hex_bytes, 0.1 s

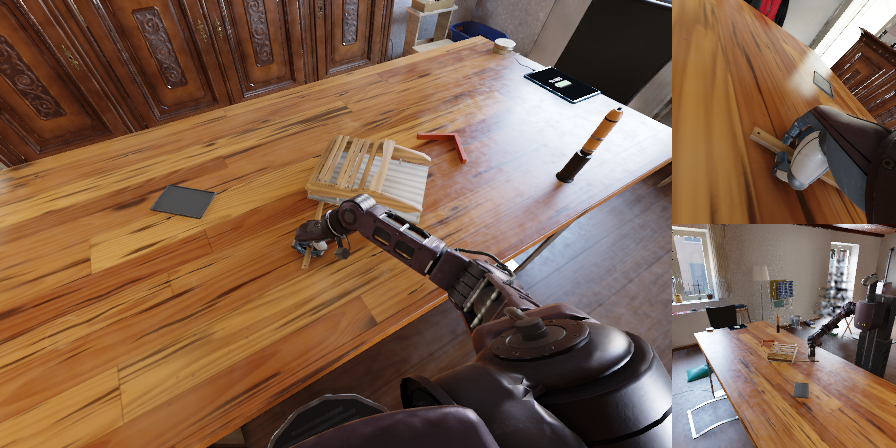R -70 624 374, -10 99 -7, -96 -7 27, 0, tips 14 30 90, 16 45 92, 6 38 54, -8 36 48, -18 35 43. Base. Head -24 53. Camera 621, 0 80 60, 100 0 0

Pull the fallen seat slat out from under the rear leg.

86C7FC80C800800800FFF800800800800800800800800800800800800800800800800800800800800
